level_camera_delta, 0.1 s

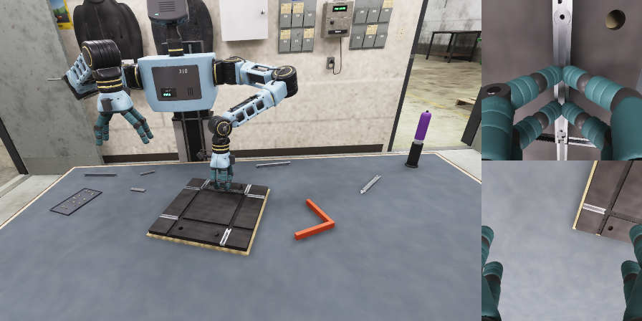R -346 260 674, 0 100 0, 100 0 -1, 112, tips 19 -66 131, 19 66 131, -19 66 131, -19 -66 131. L -92 504 774, -4 99 -13, 28 14 95, 0, tips 19 7 129, 19 -7 129, -19 -7 129, -19 7 129. Base. Camera 548, -2 46 89, 100 5 0

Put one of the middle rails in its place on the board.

R500500500 L499503498500500501500t500489494i500517491m500516491r500483491
